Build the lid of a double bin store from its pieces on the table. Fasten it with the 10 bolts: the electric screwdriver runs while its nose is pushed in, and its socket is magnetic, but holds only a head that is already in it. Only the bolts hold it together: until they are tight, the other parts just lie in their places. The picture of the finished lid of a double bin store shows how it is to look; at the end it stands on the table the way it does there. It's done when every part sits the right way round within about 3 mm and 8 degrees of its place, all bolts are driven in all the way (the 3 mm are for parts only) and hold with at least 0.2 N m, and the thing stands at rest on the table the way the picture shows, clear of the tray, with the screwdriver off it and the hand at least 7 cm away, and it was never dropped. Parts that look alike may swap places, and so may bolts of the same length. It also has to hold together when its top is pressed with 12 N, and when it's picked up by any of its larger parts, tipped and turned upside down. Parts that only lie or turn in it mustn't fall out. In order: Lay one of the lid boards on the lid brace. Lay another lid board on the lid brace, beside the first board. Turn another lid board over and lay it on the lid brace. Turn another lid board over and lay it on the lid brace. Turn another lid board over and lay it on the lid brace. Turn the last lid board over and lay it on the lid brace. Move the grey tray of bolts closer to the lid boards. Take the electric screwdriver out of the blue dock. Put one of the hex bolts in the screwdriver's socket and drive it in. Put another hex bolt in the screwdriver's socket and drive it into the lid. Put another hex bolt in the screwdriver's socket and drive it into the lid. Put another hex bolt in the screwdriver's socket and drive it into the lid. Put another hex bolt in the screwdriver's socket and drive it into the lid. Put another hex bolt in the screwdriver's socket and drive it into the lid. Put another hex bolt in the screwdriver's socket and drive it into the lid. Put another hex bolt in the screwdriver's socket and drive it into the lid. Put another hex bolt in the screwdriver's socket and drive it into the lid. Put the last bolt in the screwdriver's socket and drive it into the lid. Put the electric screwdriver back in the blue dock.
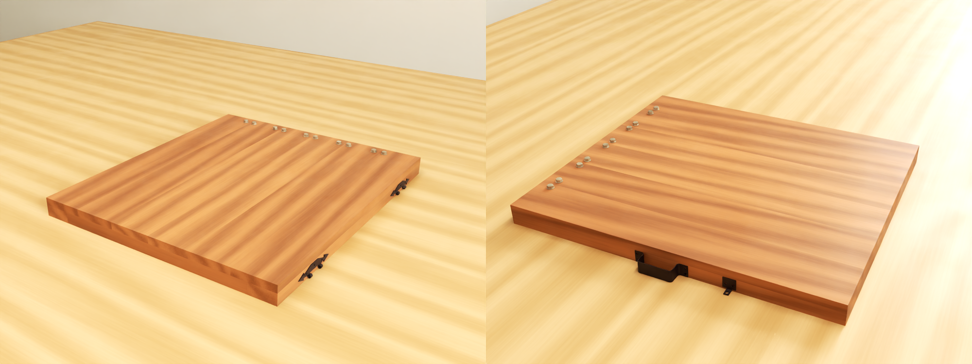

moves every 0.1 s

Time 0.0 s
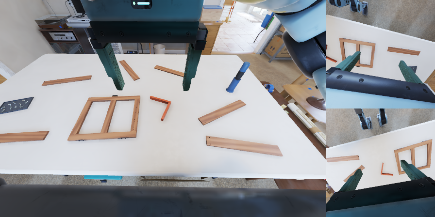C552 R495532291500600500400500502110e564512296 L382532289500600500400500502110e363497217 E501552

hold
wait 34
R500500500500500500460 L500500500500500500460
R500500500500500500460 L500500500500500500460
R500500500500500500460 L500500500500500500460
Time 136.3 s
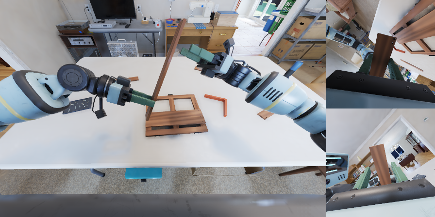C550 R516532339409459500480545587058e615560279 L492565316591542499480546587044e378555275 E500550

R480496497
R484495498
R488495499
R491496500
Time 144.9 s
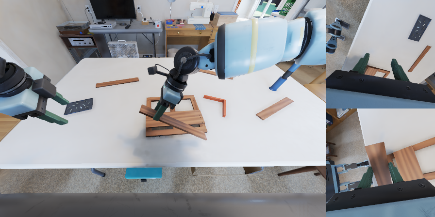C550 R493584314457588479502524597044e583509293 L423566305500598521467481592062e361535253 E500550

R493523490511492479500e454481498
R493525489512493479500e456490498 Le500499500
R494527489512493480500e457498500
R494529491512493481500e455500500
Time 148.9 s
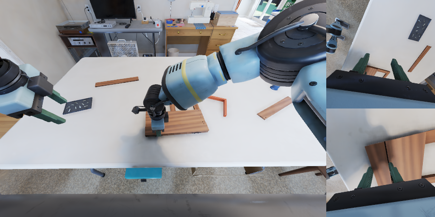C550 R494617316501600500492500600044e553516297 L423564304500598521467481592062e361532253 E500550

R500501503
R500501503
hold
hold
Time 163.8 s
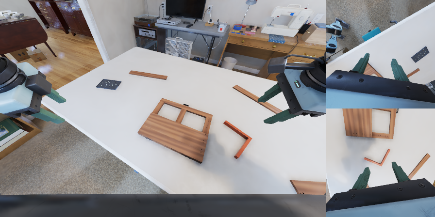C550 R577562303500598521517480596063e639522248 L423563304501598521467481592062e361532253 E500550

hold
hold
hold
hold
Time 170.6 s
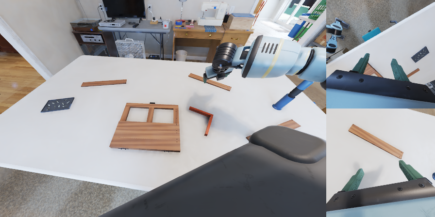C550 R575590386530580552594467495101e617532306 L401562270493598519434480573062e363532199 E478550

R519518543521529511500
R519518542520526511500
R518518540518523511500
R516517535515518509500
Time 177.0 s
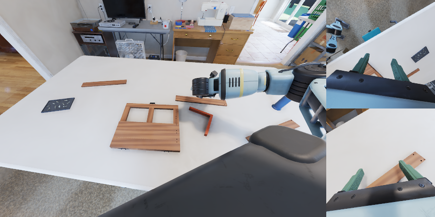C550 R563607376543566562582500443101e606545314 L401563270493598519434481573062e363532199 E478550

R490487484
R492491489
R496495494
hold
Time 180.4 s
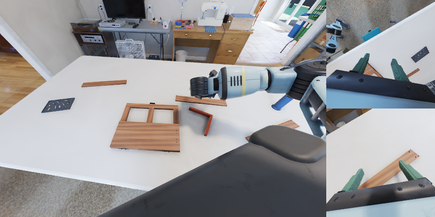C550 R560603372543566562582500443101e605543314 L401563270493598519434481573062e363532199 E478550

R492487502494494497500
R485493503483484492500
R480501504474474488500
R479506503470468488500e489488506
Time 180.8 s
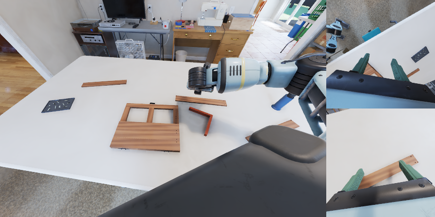C550 R554601374538575555592479466101e603539316 L401563270493598519434480573062e363532199 E478550

R480506501470465489494
R481505501471462491500
R482505501473460493494
R483505501475460496500
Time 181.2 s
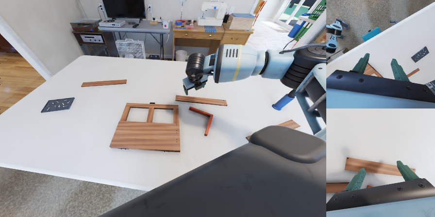C550 R546603374524591535588465532089e598535318 L401562270493598520434480573062e363532199 E478550

R483505501477459498494
R483505500479459500500e488499505
R483505500481460502494
R483503501484463504500
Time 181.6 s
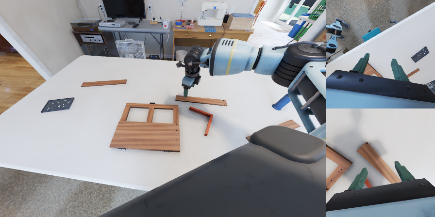C550 R538604374509599513550484585077e593535320 L401562270493598519434480573062e363532199 E478550

R485503501488469505494
R487502501492477504500
R491502501495486503494
R495501501498493502500
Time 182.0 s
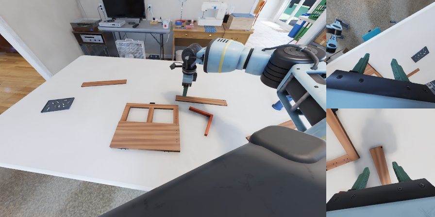C550 R532606375500600501517499598065e588538322 L401562270493598519434481573062e363532199 E478550

R499501500499498500497
R500500500500500500500
hold
hold
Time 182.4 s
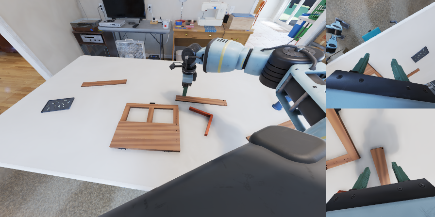C550 R532606375500600500516500599062e587538322 L401562270493598519434481573062e363532199 E478550

hold
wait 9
R501502500500500500496
R503508499
R506514499
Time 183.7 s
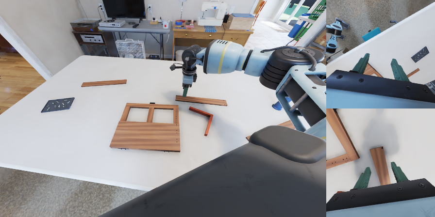C550 R533608374500600500516500599058e588539322 L401562270493598519434481573062e363532199 E478550

R508518498
R508520497
R507520498
R505516499
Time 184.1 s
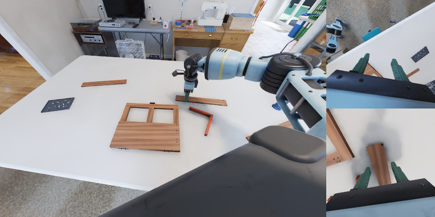C550 R536616374500600500516500599058e590542321 L401562270493598519434481573062e363532199 E478550

R502513500
R500509501
R499505501
hold
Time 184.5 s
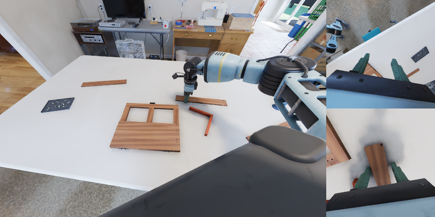C550 R536620374500600500516500599058e589544321 L401562270493598519434481573062e363532199 E478550

R500500499
hold
hold
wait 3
R500500500500500500460
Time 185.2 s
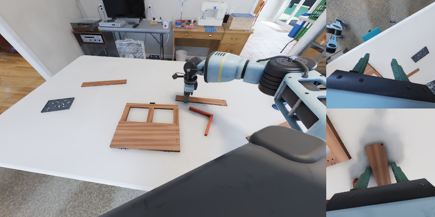C550 R536620374500600500516500599058e589544321 L401562270493598519434481573062e363532199 E478550

R500500500500500500460
R500500500500500500460
R500500500500500500490
R500500500500500500490
R500500500500500500490
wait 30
R500497500
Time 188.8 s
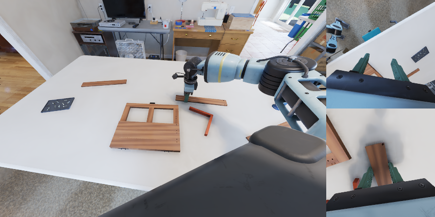C550 R536620374500600500516500599044e589544321 L401562270493598519434481573062e363532199 E478550

R500489500
R497479498500501500500
R491469495499503502500e502484500
R482465492497507506500
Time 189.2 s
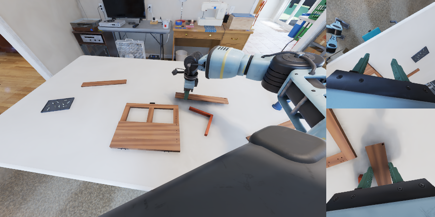C550 R534611373498600500518500598044e591540321 L401562270493598519434481573062e363532199 E478550

R470467487493513511500
R461471483490518516500
R458475482488521518500
R458477483485522519500
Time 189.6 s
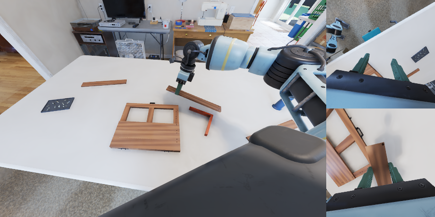C550 R519598366475596490540519590044e591538321 L401562270493598519434481573062e363532199 E478550

R460478483483521519500
R462479483481521518500e501505499
R463479484479520517500
R464479484478518517500
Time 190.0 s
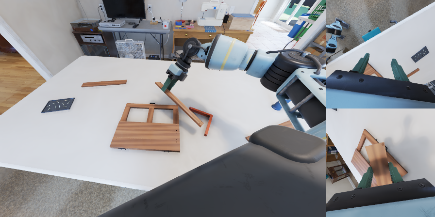C550 R501589359445581478555555563044e590542321 L401563270493598520435480573062e363532199 E478550

R466480484477517516500
R466478485475516516500
R466477485474514515500
R466476485473512515500
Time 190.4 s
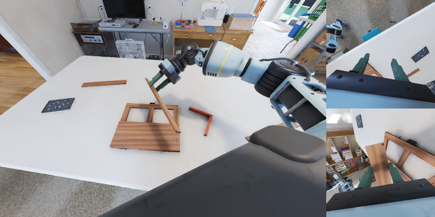C550 R486579352422554469549584523044e589548321 L401563270493598519435481573062e363532199 E478550

R465475485472510514500
R464474485471508514500
R463472484472506513500e484516502
R464473484474505512500
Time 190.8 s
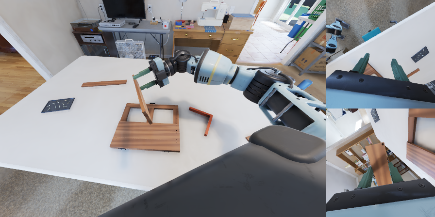C550 R470567345410521463531593478044e583555322 L401563270493598519434481573062e363532199 E478550

R468477487479503509500
R474482490485501507500
R482489492491501505500
R489493495495501503500
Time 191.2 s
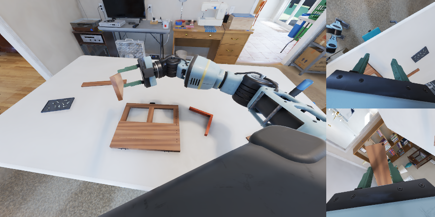C550 R458559340407502463519588456044e576560322 L401562270493598519434480573062e363532199 E478550

R496497497497500501500
R499499499
hold
hold
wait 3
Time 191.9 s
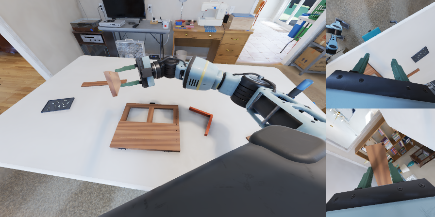C550 R457558340407500463519587454044e575560322 L401563270493598519434481573062e363532199 E478550

hold
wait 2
B498499496
B493496484
B486493466
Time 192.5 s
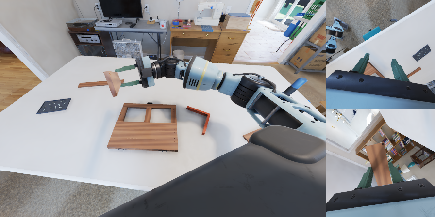C550 R457558340407500463519586453044e574560323 L401563270493598519435481573062e363532197 E478550

B479490450
B474488441
B474487440
B477488447
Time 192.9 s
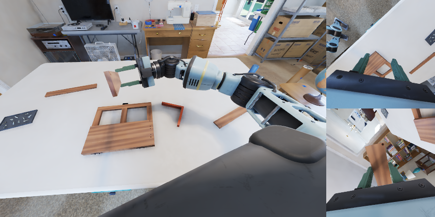C550 R457558340407500463519587454044e571560324 L401562270493598519434480573062e362532197 E478550

B483491459
B490495476
hold
hold
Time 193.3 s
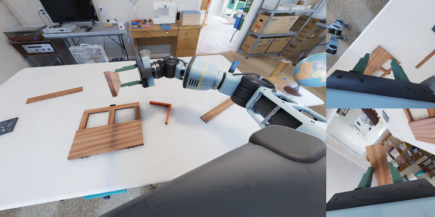C550 R457558340407500463519587454044e576560322 L401562270492598519434480573062e363532199 E478550

hold
hold
hold
hold
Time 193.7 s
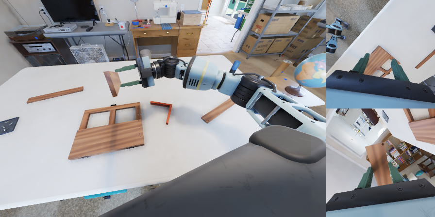C550 R457558340407500463519587454044e575560322 L401562270493598519434481573062e363532199 E478550

hold
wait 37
L501499501500499499500
R500500497 L509497504502496495500
R500500495 L517494508504491490500
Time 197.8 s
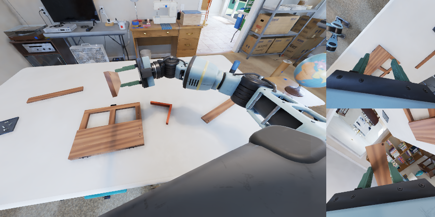C550 R457558339407500463519587454044e576560322 L403562271495598520432482571062e363532199 E478550

L524490511505485483500
L528487513505481476500
L528487513504479472500
L527487512503478471500
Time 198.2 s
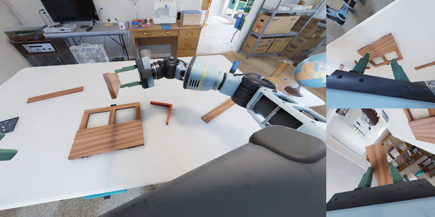C550 R457558338407500463519587454044e576560322 L414557276520594529413504549062e363532200 E478550

L526488511500478469500
L525488510498480468500
L524488510496481468500e500504490
L524487511494482467500
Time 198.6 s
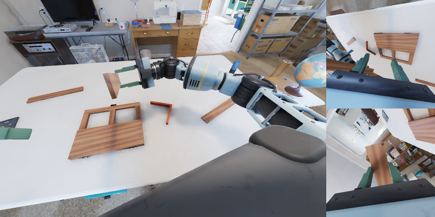C550 R457559339407500463519587454044e576560322 L426552281551578537414547519062e363535196 E478550

L524487510492484467500
L523486509490486467500
L523485509488488466500
L523485510487490466500
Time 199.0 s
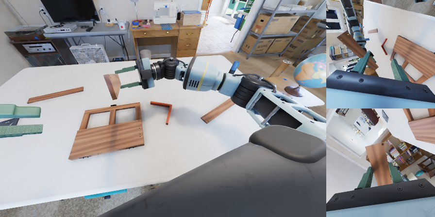C550 R457559339407500463519587454044e576561322 L436546285575551541447584492062e363539195 E478550

L524484510486493466500
L525484510485495467500e500509511
L527483511483497467500e501515518
L528482511483500469500e503527525
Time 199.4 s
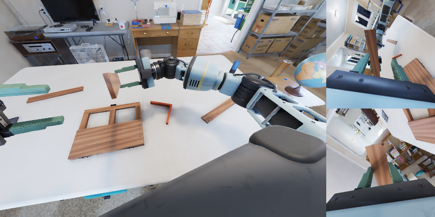C550 R457558338407500463519586453044e576560322 L447537289590519540495594467062e363543200 E478550

L529486511487501476500e506530529
L529490511492501484500e508526529
L523494508497501492500
L515499505e504508514
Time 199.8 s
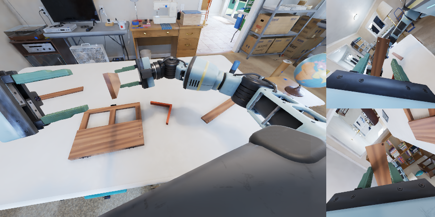C550 R457558339407500463519587454044e576560322 L459533294593500537518587453062e366554212 E478550

L507501502
hold
hold
hold
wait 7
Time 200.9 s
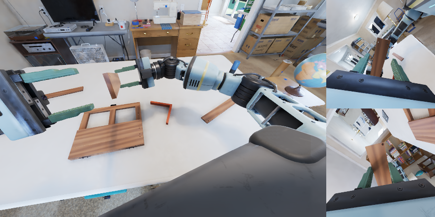C550 R457558339407500463519587454044e576560322 L461533294593500537518587454062e366554214 E478550

hold
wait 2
L501500501500500500496
L505502505e503506508
L510504509
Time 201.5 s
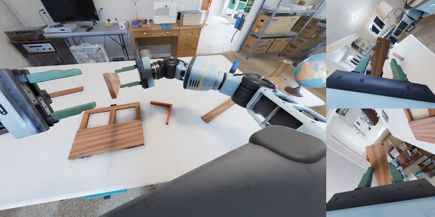C550 R457558338407500463519587454044e576560322 L462534296593500537518587454058e367555215 E478550

L514504512
L515503513
L514504511499499500500
L512503508
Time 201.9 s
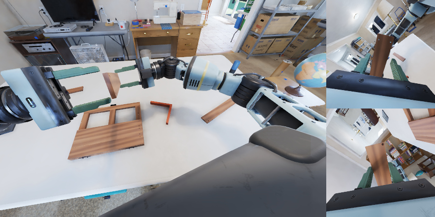C550 R457558338407500463519587454044e576560322 L469535301593500537519586453058e369556223 E478550

L511501505500500500500
L509501504
L505501502
hold
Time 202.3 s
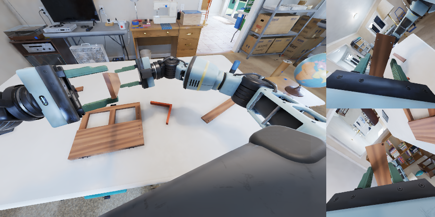C550 R457558338407500463519587454044e576560322 L472536302593500537519586453058e371556226 E478550

hold
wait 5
L501499501
hold
L501500501
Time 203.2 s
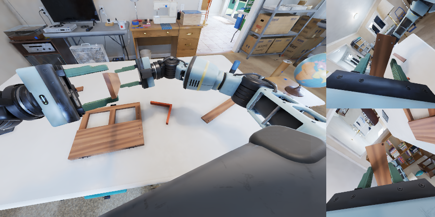C550 R457558338407500463519587454044e576560322 L472535303593500537519586453058e371556227 E478550

hold
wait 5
L500500500500500500494
hold
L500500500500500500494
